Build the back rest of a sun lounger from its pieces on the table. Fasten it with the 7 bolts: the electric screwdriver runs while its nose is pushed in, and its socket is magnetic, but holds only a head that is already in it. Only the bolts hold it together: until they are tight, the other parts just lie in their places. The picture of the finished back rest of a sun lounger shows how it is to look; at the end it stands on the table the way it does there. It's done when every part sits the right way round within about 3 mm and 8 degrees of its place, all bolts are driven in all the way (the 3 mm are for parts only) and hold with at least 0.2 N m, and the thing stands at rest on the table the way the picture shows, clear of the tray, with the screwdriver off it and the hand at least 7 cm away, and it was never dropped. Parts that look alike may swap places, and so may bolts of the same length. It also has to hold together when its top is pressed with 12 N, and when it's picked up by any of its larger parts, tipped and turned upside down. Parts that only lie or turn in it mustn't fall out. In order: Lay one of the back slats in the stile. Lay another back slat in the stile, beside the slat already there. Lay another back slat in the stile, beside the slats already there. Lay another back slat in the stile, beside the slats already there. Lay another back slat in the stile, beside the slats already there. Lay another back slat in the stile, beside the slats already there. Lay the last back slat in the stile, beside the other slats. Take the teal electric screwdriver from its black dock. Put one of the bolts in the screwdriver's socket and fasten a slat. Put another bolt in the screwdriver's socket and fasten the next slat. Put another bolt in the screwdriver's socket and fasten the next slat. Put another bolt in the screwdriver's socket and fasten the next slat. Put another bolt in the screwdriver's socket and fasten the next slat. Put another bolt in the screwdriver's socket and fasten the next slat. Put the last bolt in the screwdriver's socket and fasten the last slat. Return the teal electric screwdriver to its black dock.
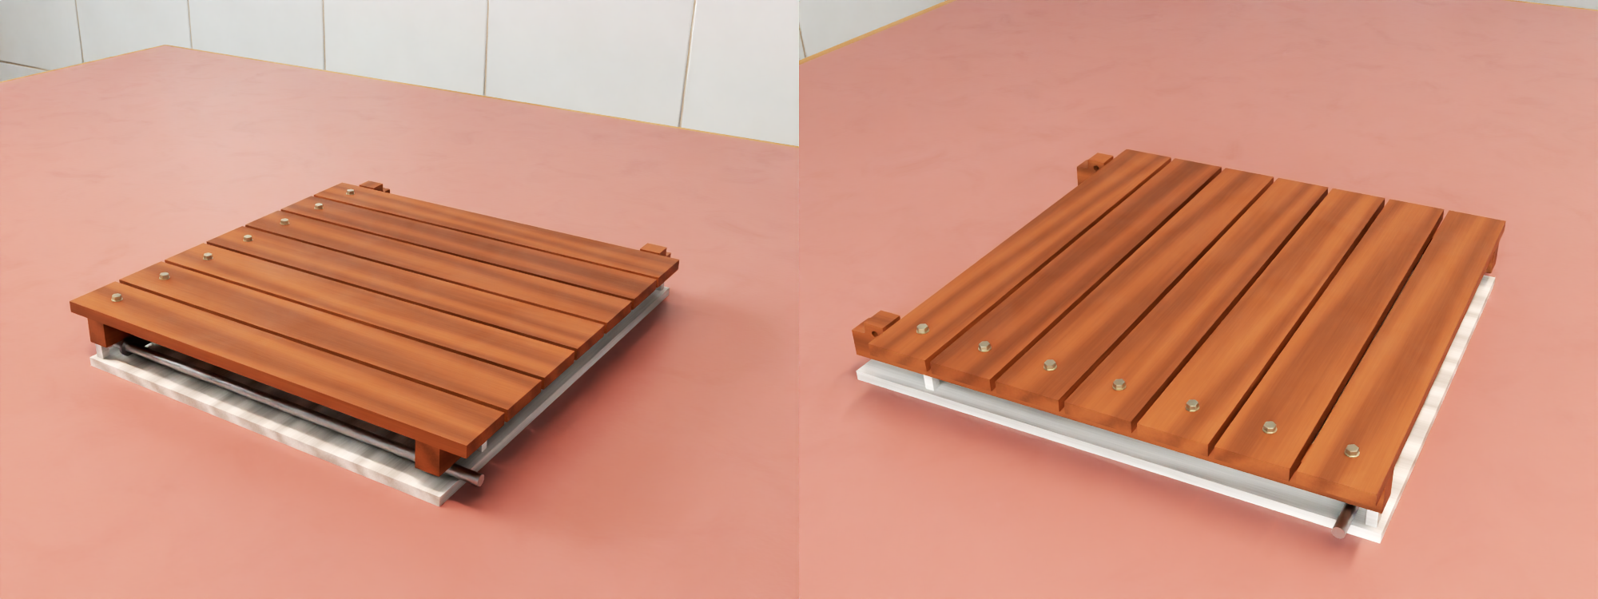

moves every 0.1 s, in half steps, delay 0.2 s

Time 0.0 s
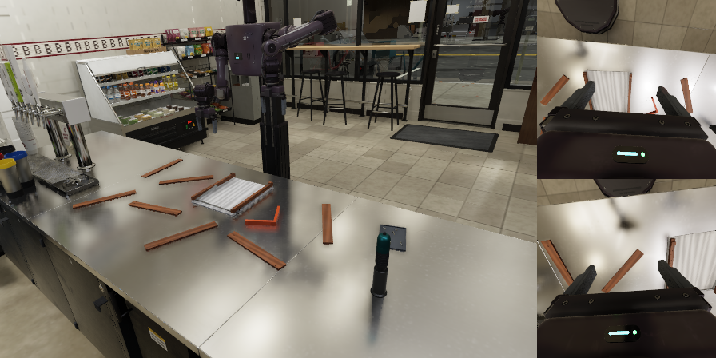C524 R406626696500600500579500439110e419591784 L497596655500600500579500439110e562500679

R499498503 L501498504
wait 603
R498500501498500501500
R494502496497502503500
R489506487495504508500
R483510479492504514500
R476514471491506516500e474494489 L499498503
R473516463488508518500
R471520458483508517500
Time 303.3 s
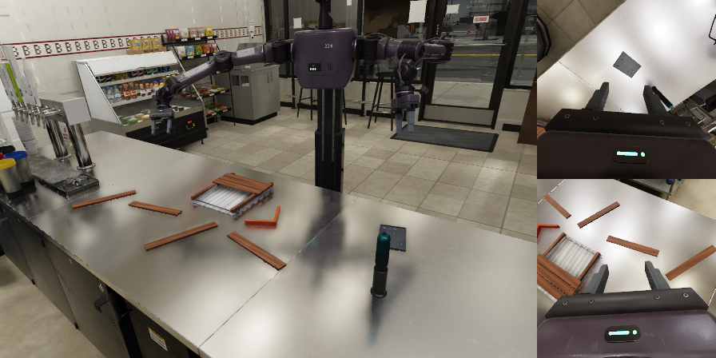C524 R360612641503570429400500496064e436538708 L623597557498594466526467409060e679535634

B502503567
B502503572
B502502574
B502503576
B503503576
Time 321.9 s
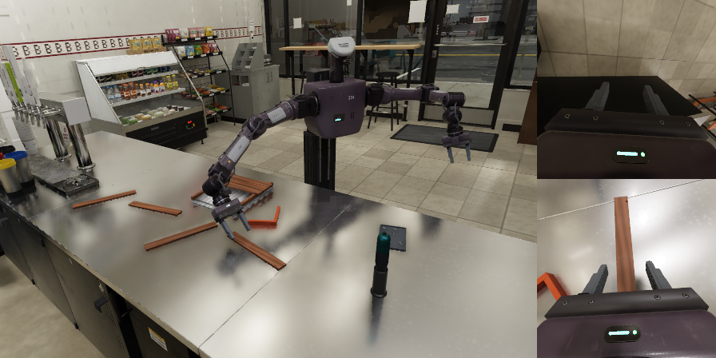C524 R461679519548570448426500432065e474603620 L715660626521594473579467448060e707597718

R504522505
R504514505
R501508504
R501502504
R501500504
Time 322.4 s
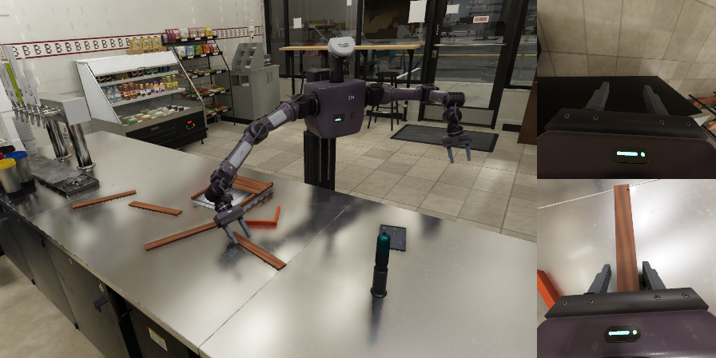C524 R462684520548570448427500432055e476608620 L715660626521594473579467448060e707597718

hold
hold
R503498503500500500460
R503498503500500500460
R501498504500500500460
hold
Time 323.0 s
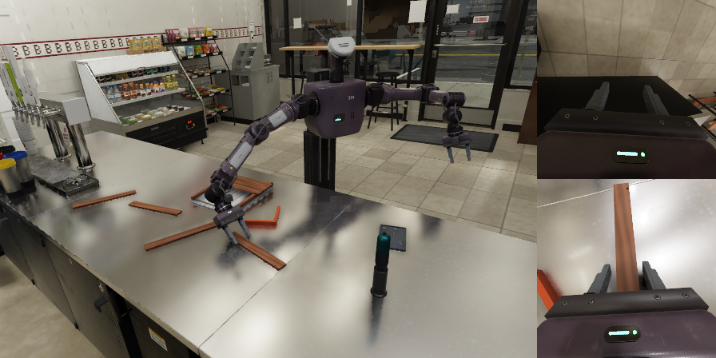C524 R462684520548570448426500432055e476608620 L715660626521594473579467448060e707597718

hold
R503498501501500502460
R503498501501500502490
R503498501500500500490
R501498502500500500490
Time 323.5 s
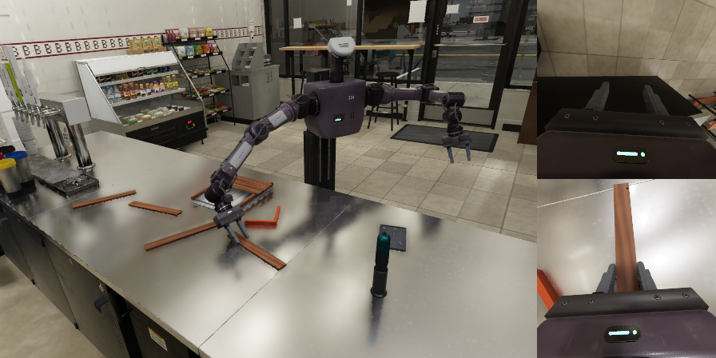C524 R462684520548571448426500432036e476608620 L715660626521594473579467448060e707597718

hold
hold
hold
hold
hold
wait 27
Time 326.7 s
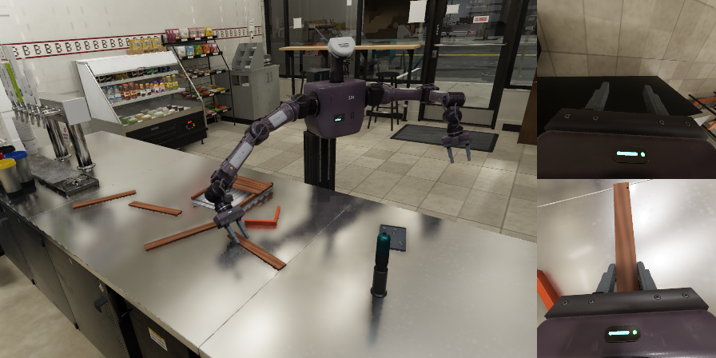C524 R462684520548571448426500432036e476608619 L715660626521594473579467448060e707597718

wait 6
R503496503 L496500500498502501500
R503490503 L484500498494504502500
R501480502 L469500497488510502500
R499466503 L451502495482516503500
R501458504 L434504491474522506500
R501458504 L418504487467526504500
R501464504 L406504485463528504500
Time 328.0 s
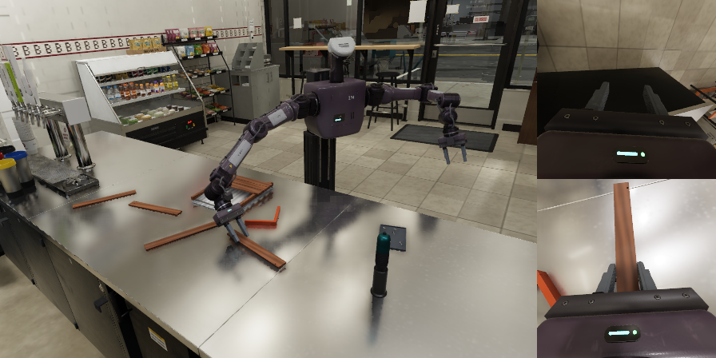C524 R462680520548571448426500432036e474602620 L706660624516591461575463445060e707597726

R501474504e490476508 L399504483460530503500
R501484504 L399504483460530501504
L399502483456528498500
L402500484454526497500
L402498486455524496500
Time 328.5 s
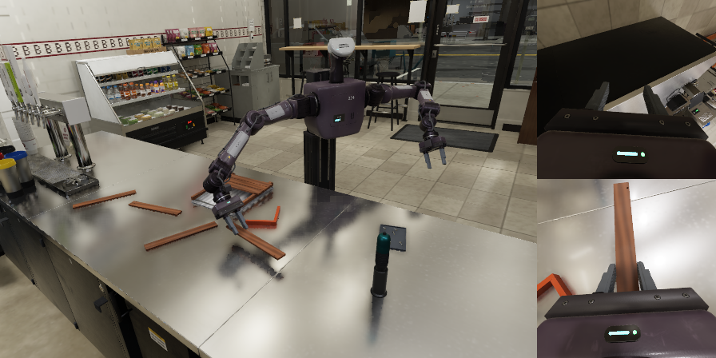C524 R462673520548571448426500432036e472596622 L680661619499571430560444443060e703595739

L402498486455522494500
L402498486452518493500
L410498490454516492500e507566446
L422498492460512492500
L438498494469508493503
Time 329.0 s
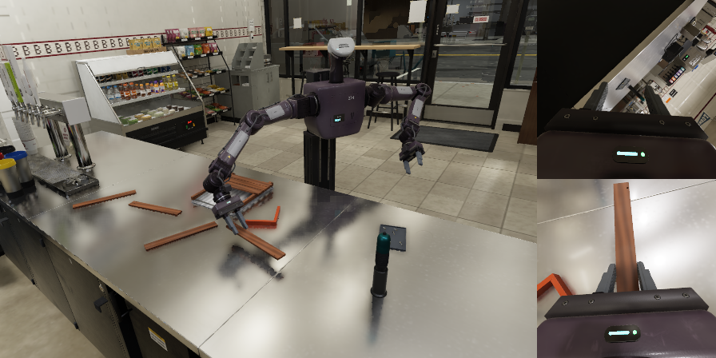C524 R462673520548571448426500432036e472596622 L650661615484533407544418463064e704605733

L454500498479506495500
L475500501486502497500
L490498502493500498494
hold
hold
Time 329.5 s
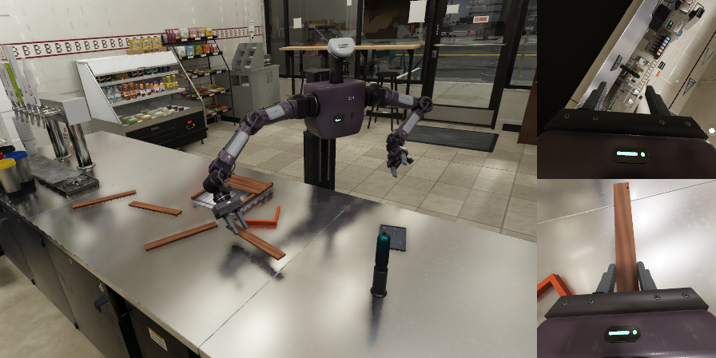C524 R462673520548571448426500432036e472596622 L639661614481517403539411477067e703616725

L501500502500500500505
hold
hold
hold
hold
